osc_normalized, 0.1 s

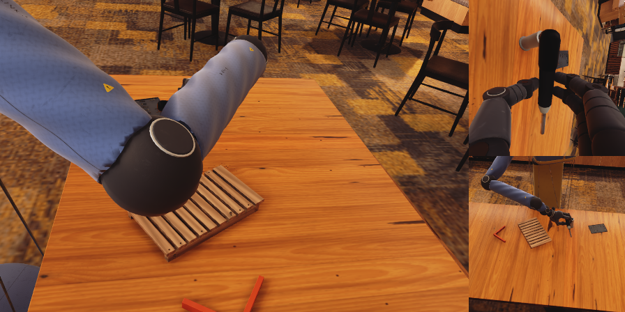R 695 -75 167, -5 73 -68, 20 67 71, 23, tips 0 -24 176, 15 21 177, -15 21 178. Base. Camera 275 -962 708, 46 67 -58, 86 -50 10

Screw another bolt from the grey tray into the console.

[0.037, 0.062, -0.031, -0.038, -0.158, 0.132, 0.90, 0.000, 0.000, 0.000, 0.000, 0.000, 0.000, 0.000, 0.000, 0.000, 0.000, 0.000, 0.000]
